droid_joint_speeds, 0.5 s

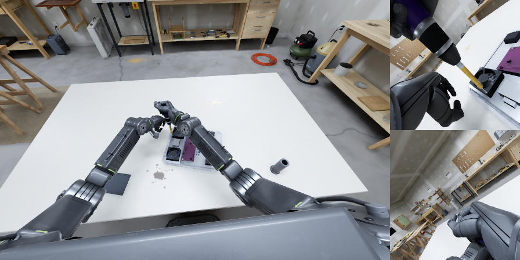R joints 25 -1 -36 81 36 -17 65, 590 132 1007, 18 98 -10, 98 -18 0, 0, tips 29 55 86, 18 35 53, 4 31 57, -7 25 56, -18 24 54. L joints 28 22 -34 78 38 -46 -7, 604 124 837, 15 -9 -99, -85 50 -17, 3, tips 15 -28 91, 15 -51 91, 6 -36 62, -8 -34 56, -18 -33 50. Torso joints 793. Base. Head -6 54. Camera 127 -7 1454, 58 -6 -81, -10 -99 0

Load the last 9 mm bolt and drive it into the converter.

[0.01, 0.03, -0.05, -0.06, 0.06, 0.08, -0.02, 1.00, 0.000, 0.000, 0.000, 0.000, 0.000, 0.000, 0.000, 0.000, 0.000, 0.001, 0.000, -0.002, 0.000, 0.000, 0.000, 0.00, 0.00, 0.00, 0.00, 0.00, 0.00, 0.00, 0.97, 0.000, 0.000, 0.000, 0.000, 0.000, 0.000, 0.000, 0.000, 0.000, 0.000, 0.000, 0.000, 0.000, 0.000, 0.000, 0.000, 0.000, 0.000, 0.000, 0.00, 0.00]
